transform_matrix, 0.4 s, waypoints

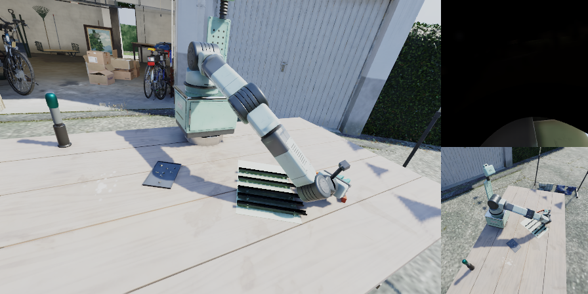R 544 340 44, -13 97 -19, -99 -13 0, 13. Camera 861 -372 451, -77 43 -47, 43 90 11
matrix: 0.024 -0.991 -0.132 0.544 -0.193 -0.134 0.972 0.340 -0.981 0.002 -0.194 0.044; gripper: 0.013

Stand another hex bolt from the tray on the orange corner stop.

matrix: 0.243 -0.962 -0.127 0.549 -0.251 -0.189 0.949 0.293 -0.937 -0.199 -0.287 0.075; gripper: 0.017
